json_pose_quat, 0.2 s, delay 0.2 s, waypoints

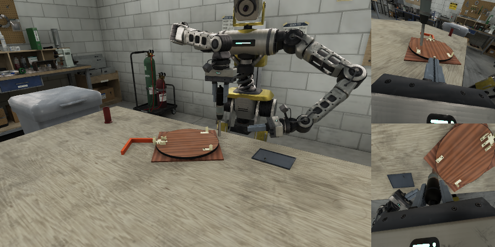R 479 24 241, 1 0 -100, 0 -100 0, 31. L 392 131 99, 30 -94 -15, -95 -31 0, 2. Base. Camera 1280 328 481, -80 -47 -37, -49 87 -4
{"right": {"position": [0.479, 0.024, 0.241], "rotation": [0.000, -1.000, -0.001, -0.003], "gripper": 0.031}, "left": {"position": [0.392, 0.131, 0.099], "rotation": [0.385, 0.613, -0.445, 0.527], "gripper": 0.002}, "base": [0.000, 0.000, 0.000]}

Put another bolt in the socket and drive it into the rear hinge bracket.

{"right": {"position": [0.429, 0.083, 0.284], "rotation": [-0.002, -1.000, -0.002, -0.001], "gripper": 0.021}, "left": {"rotation": [0.382, 0.612, -0.448, 0.528], "gripper": 0.000}}
